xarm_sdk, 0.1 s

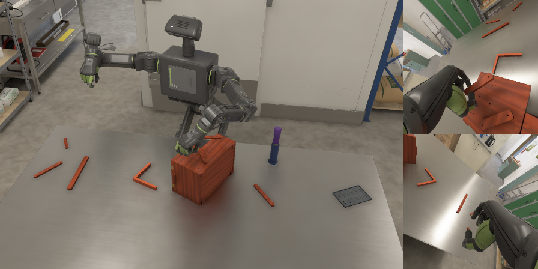R 412 -330 1077, -1 0 -100, 97 26 -1, 18, tips 17 24 107, 17 70 108, 6 44 74, -10 41 66, -21 39 59. L 615 272 989, 3 1 -100, -64 77 -1, 5, tips 18 -33 106, 19 -60 107, 7 -45 63, -10 -43 56, -21 -42 51. Base. Camera 1808 843 2090, -74 -31 -60, -40 92 1
right.set_servo_cartesian([412.3, -330.5, 1076.7, -179.7, 0.0, 105.2])
right.set_gripper_position(163)
right.move_thumb(16.9, 23.6, 106.7)
right.move_index(16.9, 70.1, 108.0)
right.move_middle(6.2, 43.8, 73.8)
right.move_ring(-9.9, 40.6, 65.6)
right.move_little(-21.0, 39.0, 59.2)
left.set_servo_cartesian([615.0, 271.8, 989.3, -179.3, 1.4, -140.0])
left.set_gripper_position(40)
left.move_thumb(17.9, -33.0, 105.9)
left.move_index(18.8, -60.2, 107.0)
left.move_middle(6.5, -44.8, 62.7)
left.move_ring(-10.3, -43.2, 55.9)
left.move_little(-21.5, -41.6, 50.9)
base.move(0.0, 0.0, 0.0)

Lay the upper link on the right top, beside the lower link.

right.set_gripper_position(164)
right.move_thumb(16.9, 23.6, 107.1)
right.move_middle(6.2, 43.7, 73.7)
right.move_ring(-9.9, 40.6, 65.2)
right.move_little(-21.2, 39.3, 59.0)
left.set_servo_cartesian([618.0, 277.8, 969.2, -180.1, 3.3, -140.5])
left.set_gripper_position(0)
left.move_thumb(17.8, -38.0, 103.7)
left.move_index(19.7, -54.6, 103.8)
left.move_middle(6.6, -44.8, 62.7)
left.move_ring(-10.7, -42.8, 55.4)
left.move_little(-20.9, -41.2, 51.5)
base.move(-0.1, 0.1, 0.0)
